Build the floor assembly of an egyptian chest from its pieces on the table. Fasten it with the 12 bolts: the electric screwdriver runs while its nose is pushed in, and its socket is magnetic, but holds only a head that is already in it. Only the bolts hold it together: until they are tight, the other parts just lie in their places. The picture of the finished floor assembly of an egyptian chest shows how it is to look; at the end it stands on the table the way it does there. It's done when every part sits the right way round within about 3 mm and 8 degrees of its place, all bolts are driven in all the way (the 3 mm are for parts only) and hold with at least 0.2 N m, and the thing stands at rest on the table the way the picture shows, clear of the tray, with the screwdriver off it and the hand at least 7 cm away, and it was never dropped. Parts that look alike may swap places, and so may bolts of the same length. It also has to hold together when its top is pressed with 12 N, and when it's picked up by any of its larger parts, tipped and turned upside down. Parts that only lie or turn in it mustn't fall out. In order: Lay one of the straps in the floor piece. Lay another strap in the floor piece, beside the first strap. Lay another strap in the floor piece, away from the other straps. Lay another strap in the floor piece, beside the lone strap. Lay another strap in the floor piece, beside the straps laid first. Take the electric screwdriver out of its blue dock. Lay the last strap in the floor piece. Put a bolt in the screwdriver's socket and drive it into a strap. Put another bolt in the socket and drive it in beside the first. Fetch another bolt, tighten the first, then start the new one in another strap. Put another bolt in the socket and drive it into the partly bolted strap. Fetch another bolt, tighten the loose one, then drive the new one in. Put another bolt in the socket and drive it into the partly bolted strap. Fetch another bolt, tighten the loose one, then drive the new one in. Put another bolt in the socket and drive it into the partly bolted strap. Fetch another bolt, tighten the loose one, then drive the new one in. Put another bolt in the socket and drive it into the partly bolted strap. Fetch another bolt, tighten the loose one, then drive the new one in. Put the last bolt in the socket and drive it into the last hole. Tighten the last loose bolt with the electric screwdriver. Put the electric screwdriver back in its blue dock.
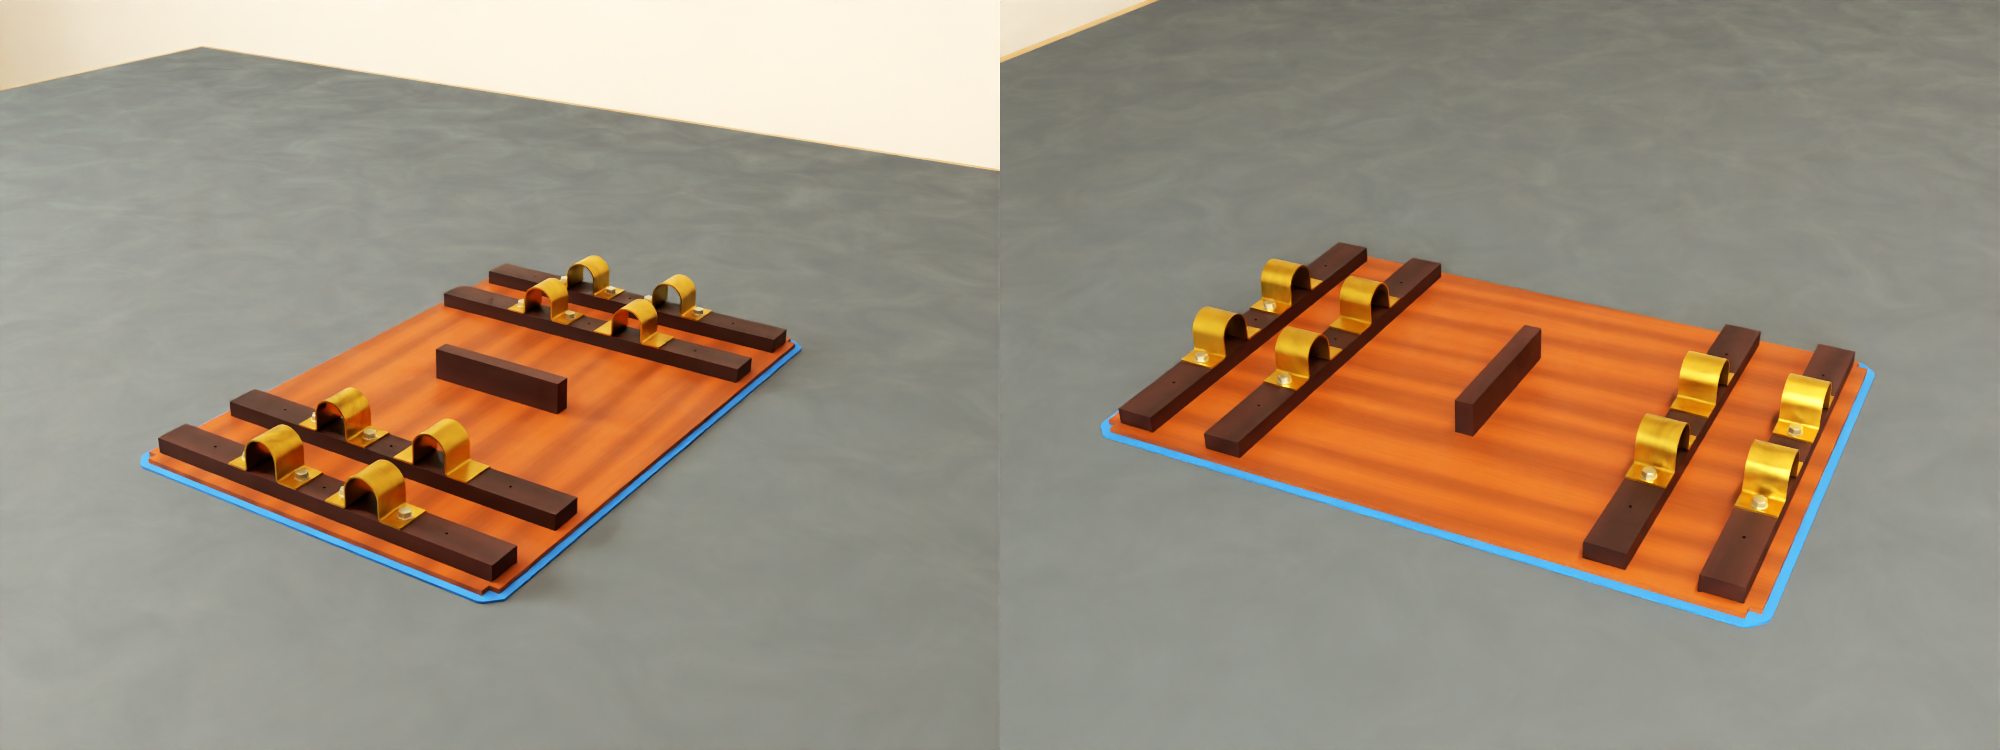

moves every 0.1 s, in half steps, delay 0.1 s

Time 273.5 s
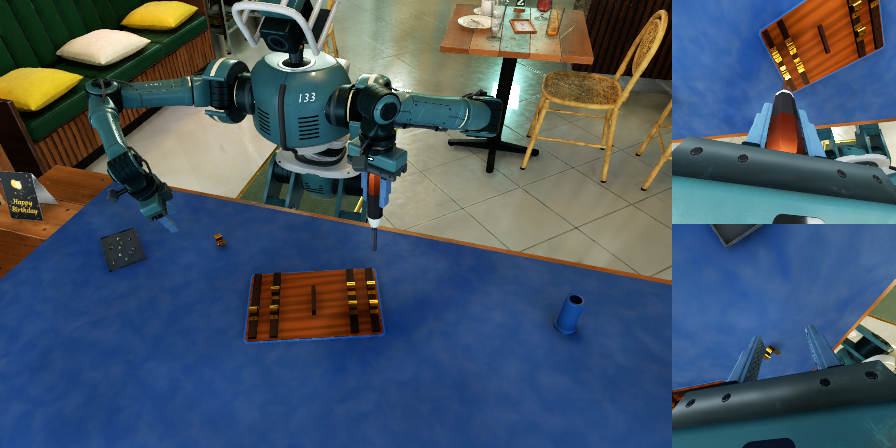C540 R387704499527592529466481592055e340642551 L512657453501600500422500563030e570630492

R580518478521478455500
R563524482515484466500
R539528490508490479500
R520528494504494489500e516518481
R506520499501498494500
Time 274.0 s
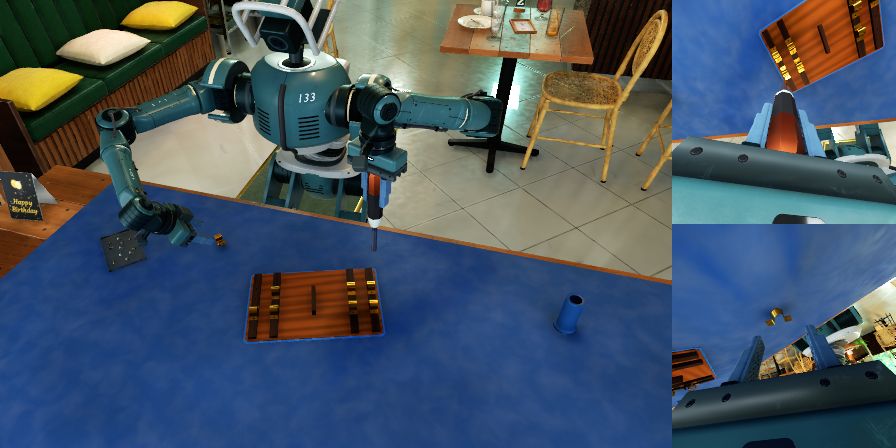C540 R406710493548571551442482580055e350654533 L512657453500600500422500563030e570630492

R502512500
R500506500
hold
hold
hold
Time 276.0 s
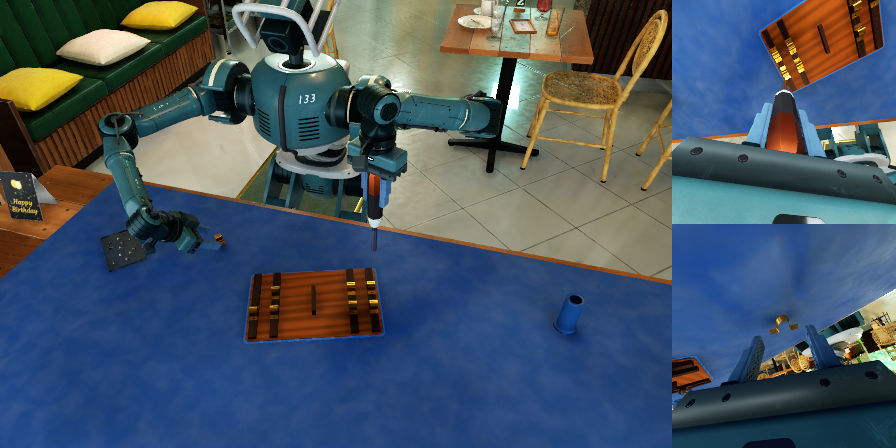C540 R408715495550569552441483579055e351656532 L512657453500600500422500563030e570630491

R515520515
R512514513
R507508507
R504504503
hold
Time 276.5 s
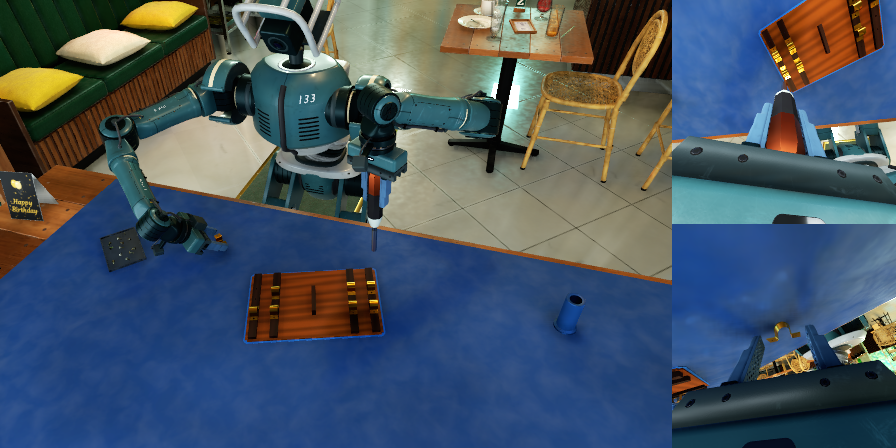C540 R411719498550569552441483579055e350658533 L512657453500600500422500563030e570630491

hold
R500500500500500500483
hold
hold
hold
hold
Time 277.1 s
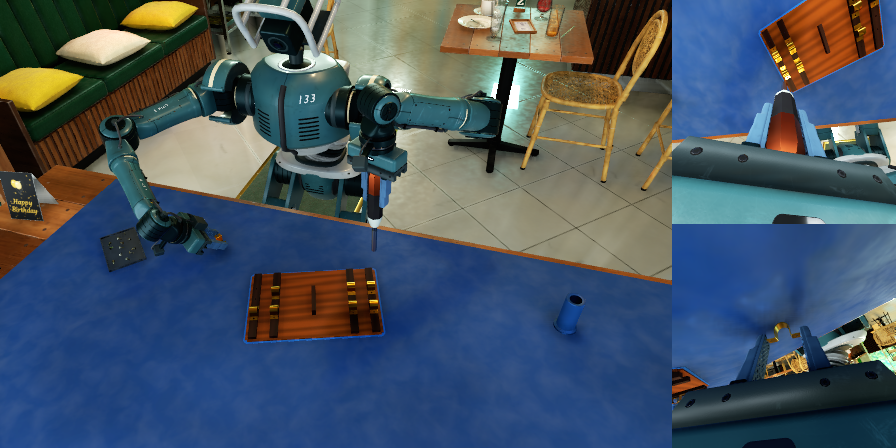C540 R411719498550569552441483579042e351658533 L512657453500600500422500563030e570630491

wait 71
R500498502
R500492502
R500482500
R500470500498500502500
R500468500492498509500
R502474502482498519500
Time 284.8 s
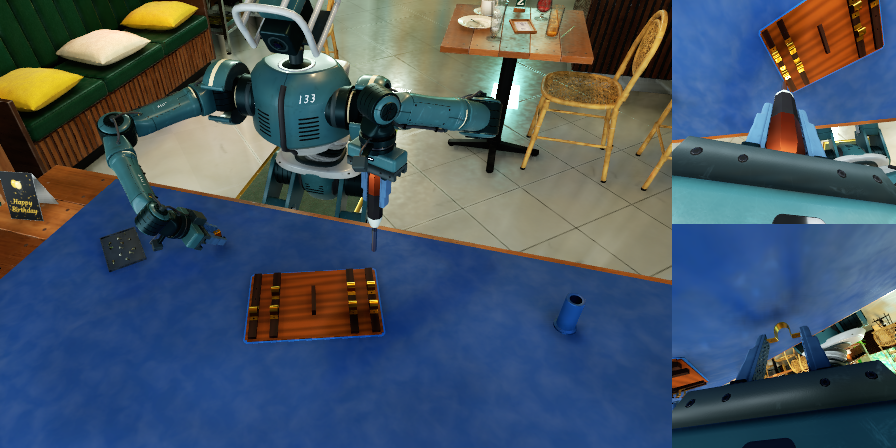C540 R411714498548572551441483579042e349655534 L512657453500600500422500563030e570630491

R502486502470496528500
R502498502459494539500
R502506502453492548500
R500508500451492551500
R500506500449492551500
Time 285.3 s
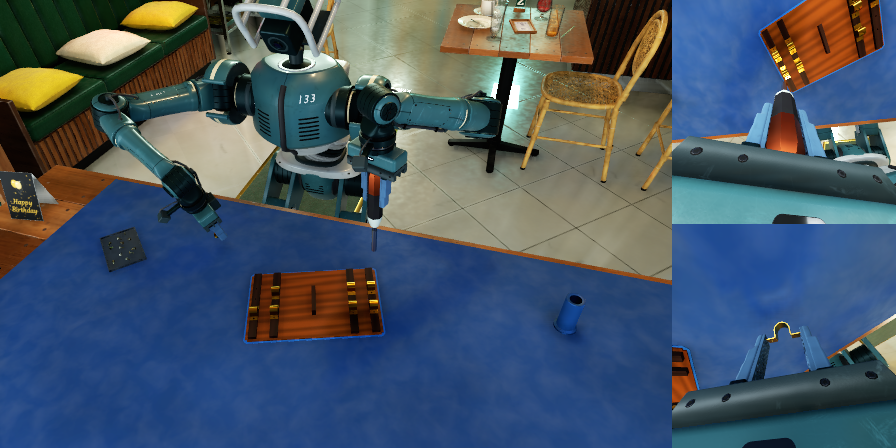C540 R412713499517596523441491581042e349644536 L512657453500600500422500563030e570630491

R500504502449490551500
R502502500450490553500
R502498500450492555500
R502496500453494552500
R502498500458494546500
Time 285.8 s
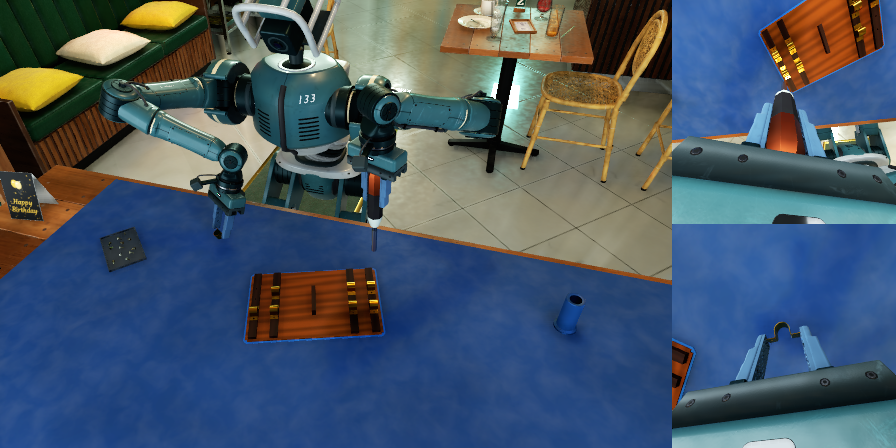C540 R413714500468591475437499577042e362631525 L512657453501600500422500563030e570630491

R502506500466494538500
R502516502474496527500
R500524502485498515500e553522468
R500528500494500507500
R500524500
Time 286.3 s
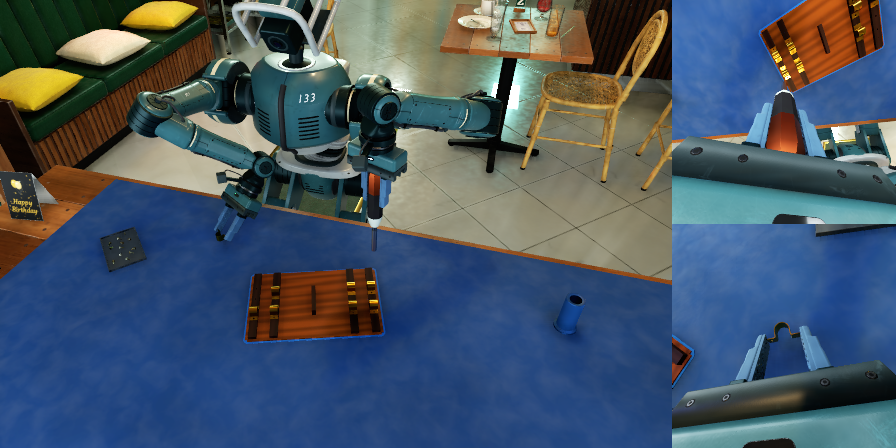C540 R414718501448571453434501575042e383633511 L512656453501600500422500563030e570630492

R500516500
R500508502
hold
hold
R500500500
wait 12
R500502500
R500506500
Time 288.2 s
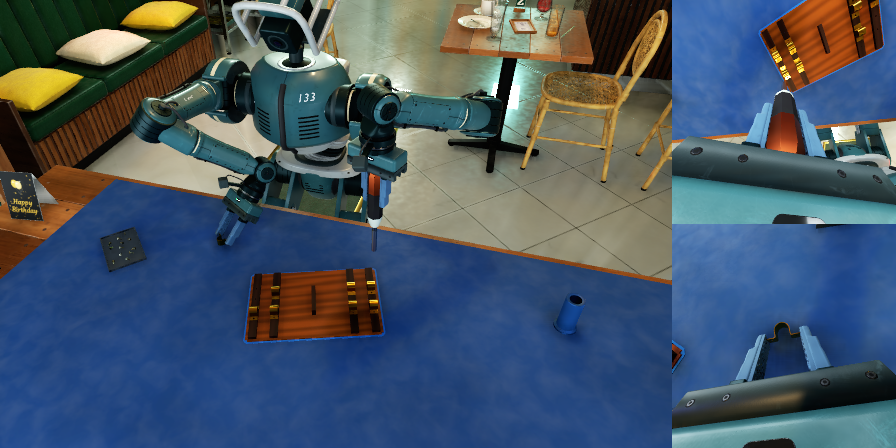C540 R414722501447571453434500575042e385636510 L512657453500600500422500563030e570629492

R500506500
R500504500
hold
hold
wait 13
R500502500500500500514
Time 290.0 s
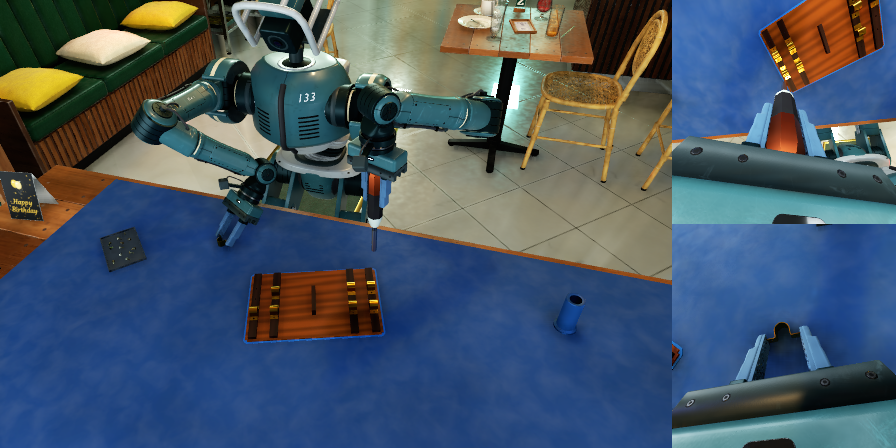C540 R414722501447571453434500575042e386637510 L512657453500600500422500563030e570629492

hold
hold
hold
hold
R498494502
R498486502
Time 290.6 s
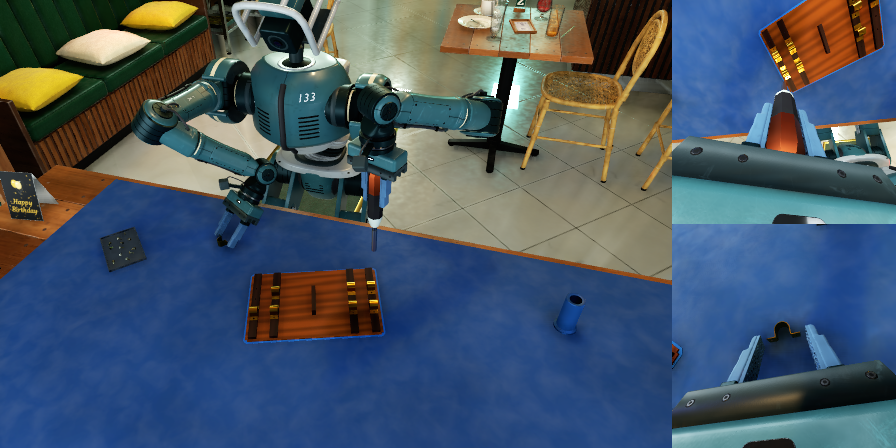C540 R414723501447571453434500575055e386637510 L512657453500600500422500563030e570629492

R500476500500500498500
R500468498503500496500
R496468497510502490500
R495472497519500479479
R493484494529500467500
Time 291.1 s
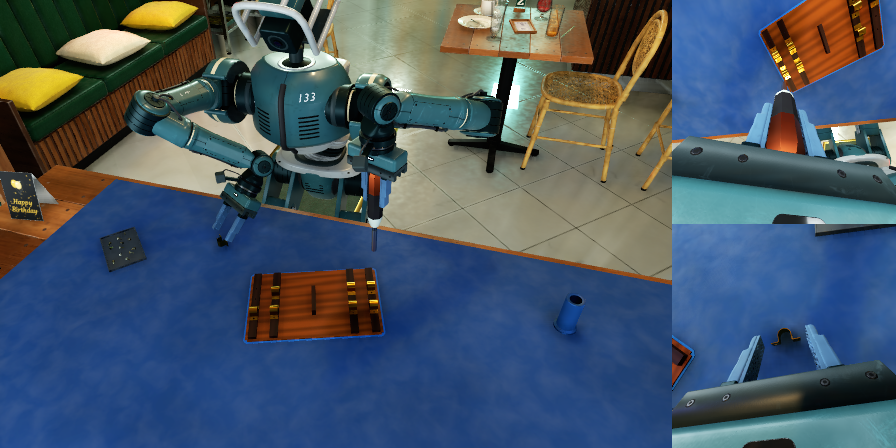C540 R413716501449574456434500575056e380632513 L512657453500600500422500563030e570629492

R491494492537500459500
R491498492540500453500e405502576
R491498492543500450500
R491496492543500450500
R491496492543498450500
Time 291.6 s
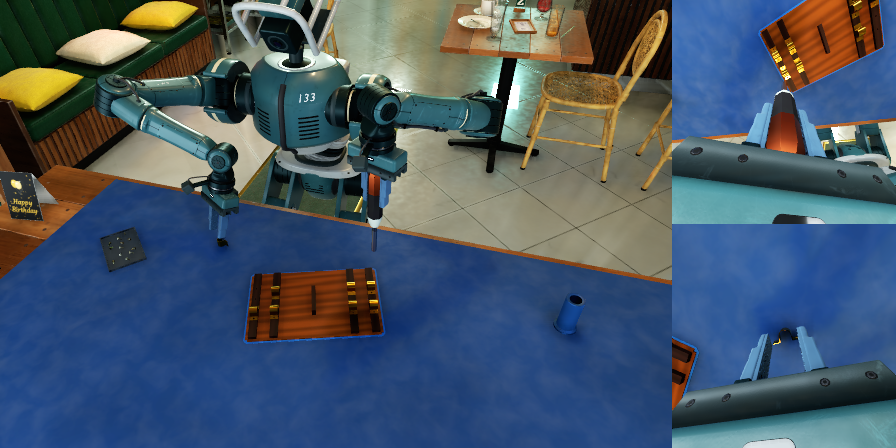C540 R411713498484598487434499575035e355630531 L512657453500600500422500563030e570630492

R493494493543498450500
R493492494543500450500
R491490494545500450500
R491490492543498452500
R493496493535498458500
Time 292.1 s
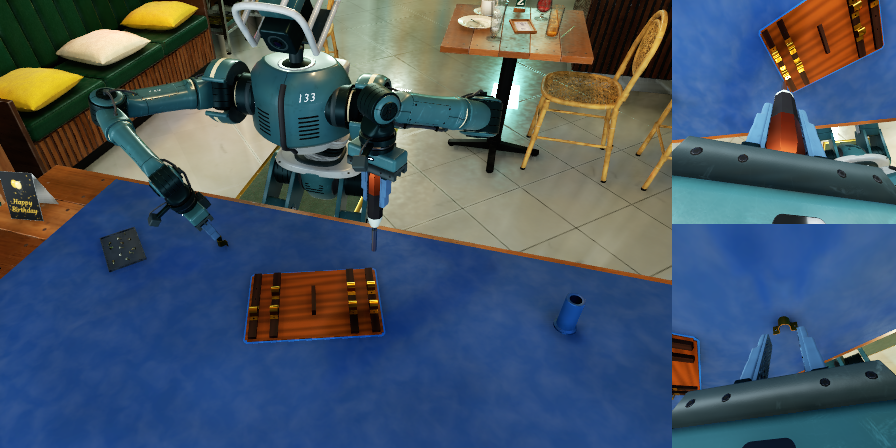C540 R408710496531591528434499575035e347643538 L512657453500600500422500563030e570630492

R495506495527500467500
R496516497519500479500
R498522500510500490500
R498520500
R498514502
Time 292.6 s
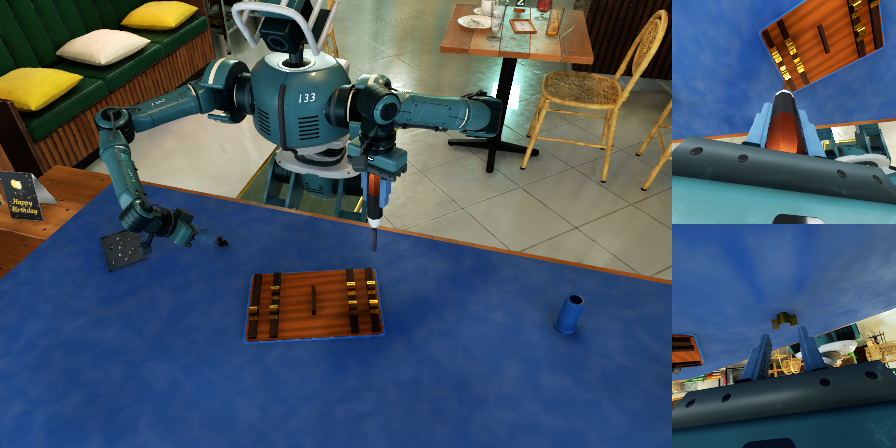C540 R406713494553570547434500575035e349654534 L512657453500600500422500563030e570630492

hold
R500502500
hold
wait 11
R502502502
R505506505
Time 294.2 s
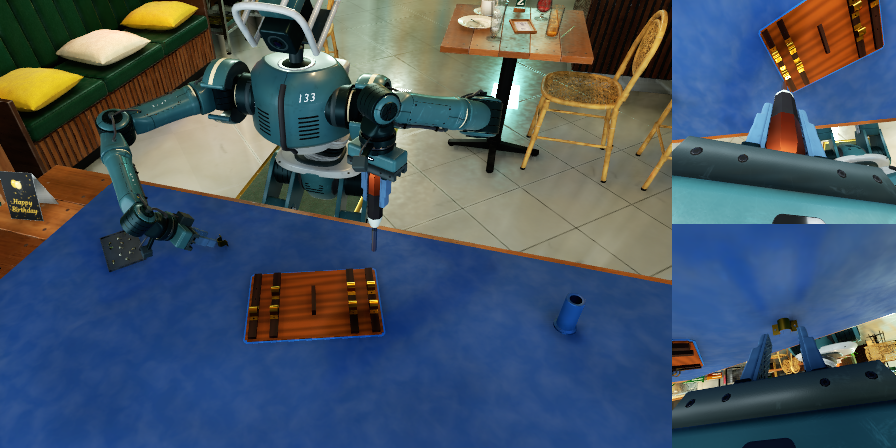C540 R406715494553571547434500575035e349655534 L512657453500600500422500563030e570630492

R511512508
R514518513
R515522515
R516522513
R514516511
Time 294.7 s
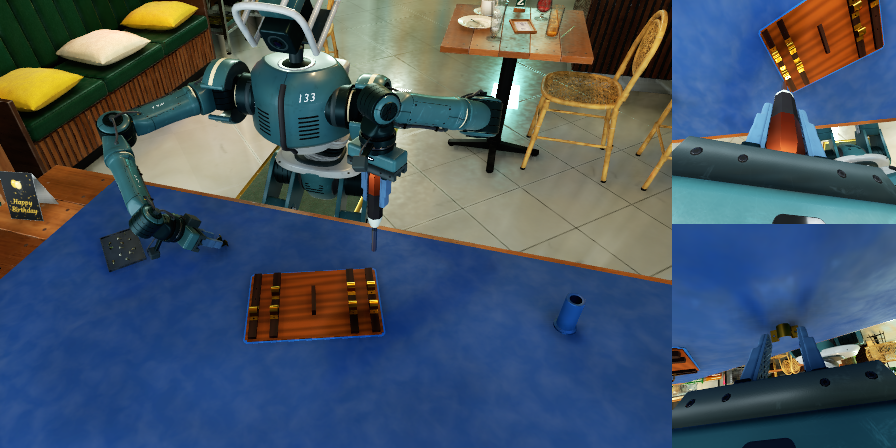C540 R409719497553571547434500575035e349656535 L512657453500600500422500563030e570630492

R511510508
R503506505
R500502502
hold
R500500500500500500481
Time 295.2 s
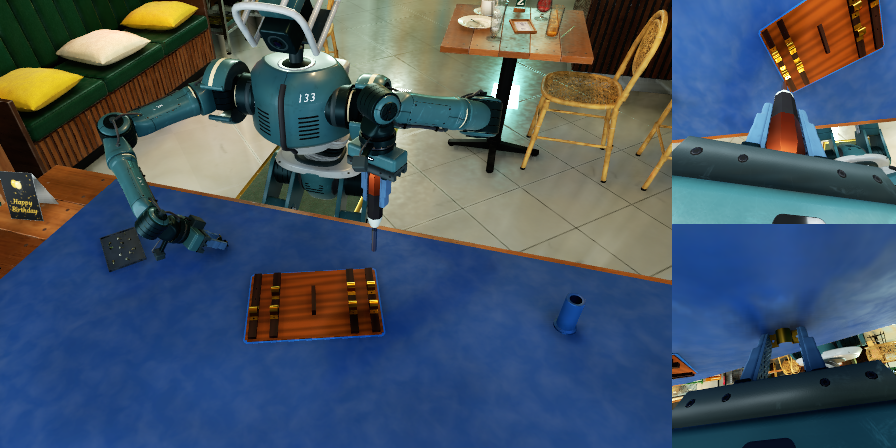C540 R411721498553571547434500575035e349658535 L512657453500600500422500563030e570630492

hold
hold
hold
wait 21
R500494500
R500486500
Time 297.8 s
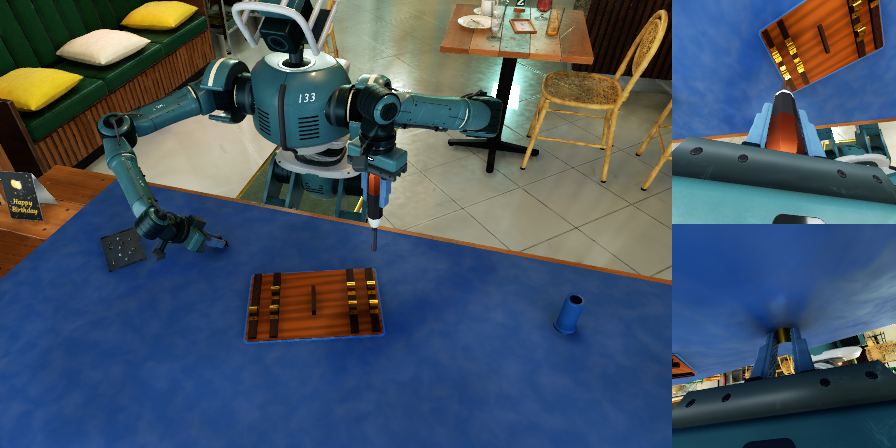C540 R411721498553571547434500575019e349658535 L512657453500600500422500563030e570630492

R500474500498498498500
R502466498497496495500
R509464487488488489500
R515468477475478483500
R524478462461466472500
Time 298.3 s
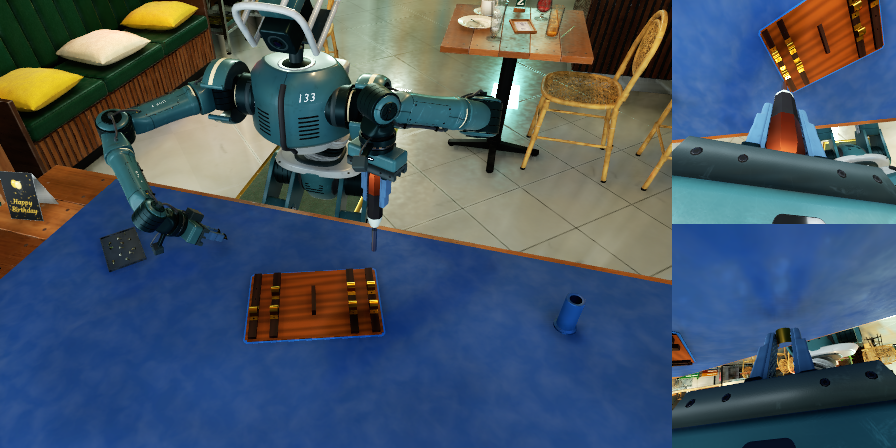C540 R412714497554570546430506572019e348655535 L512657453500600500422500563030e570630492

R532488452448456463500e516512481
R536494446441448461500
R536496442434446462500
R536498442432446464500
R535498440430444465500
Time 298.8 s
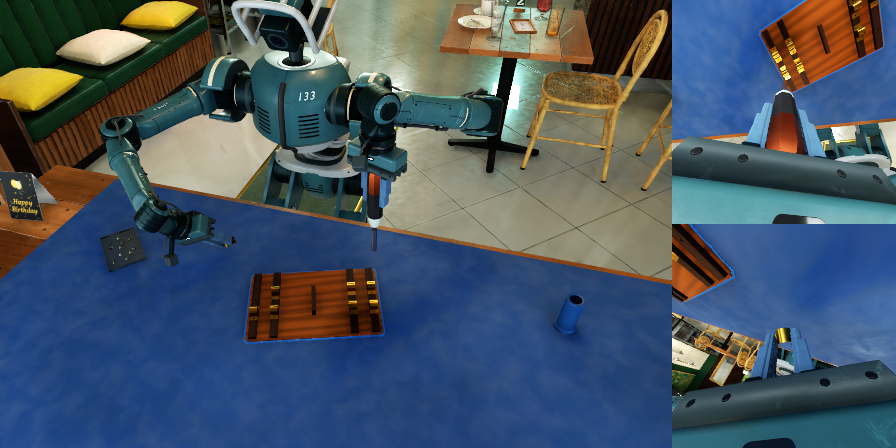C540 R420711484559572536420555522019e353659530 L512657453500600500422500563030e570629492

R535498440431444469500
R537498440428444473500
R538498443426444475500
R536498442427444477500
R535498440426444481500
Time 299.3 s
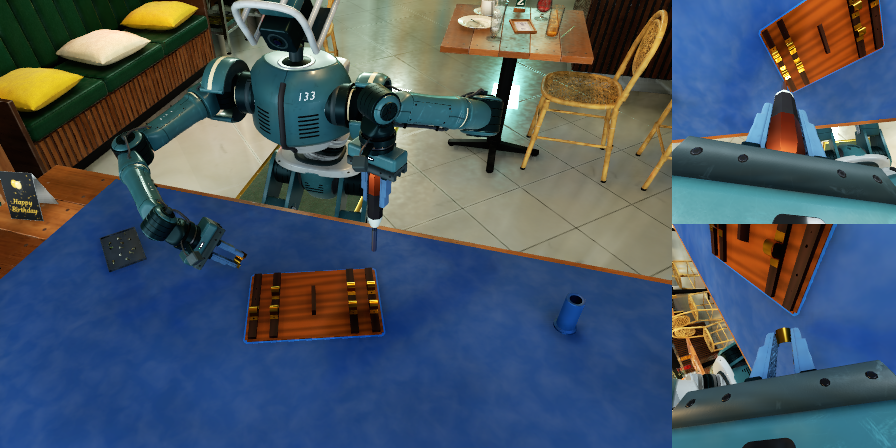C540 R429711468566573520449562441019e361666524 L512657453500600500422500563030e570629492

R534498442426444483500
R533500448431450488500
R528506455439458490500
R519514469456470493500
R512522482474484497500
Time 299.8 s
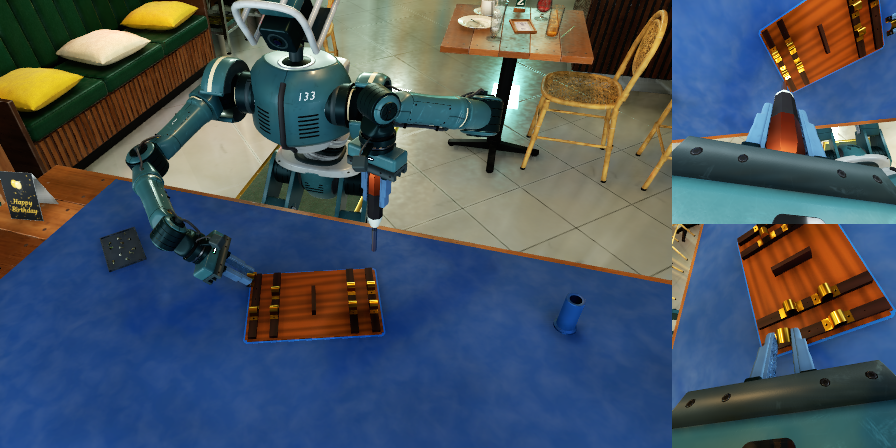C540 R438711453570571506497512401019e371671518 L512657453500600500422500563030e570629492

R506524491488492500500
R500526498
R500520502
R500512500
hold
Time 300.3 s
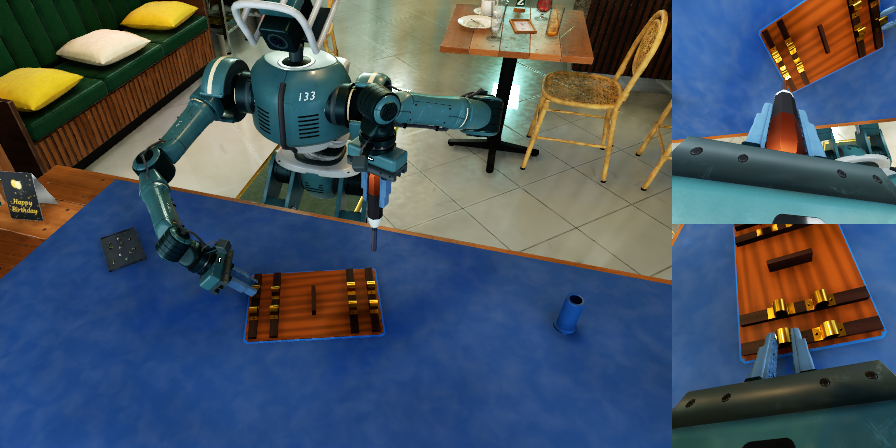C540 R440717450571571503505500400019e373675518 L512657453500600500422500563030e570629492

hold
hold
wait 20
R500502502
R500504502
R498506502
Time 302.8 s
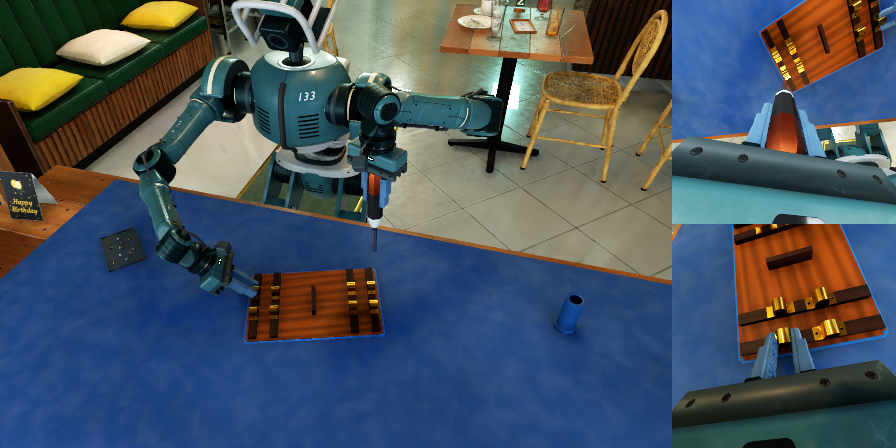C540 R440718450570571503505500400019e373675518 L512657453500600500422500563030e570629492

R498506500
hold
hold
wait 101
R500500500500500500514
R500500500500500500511
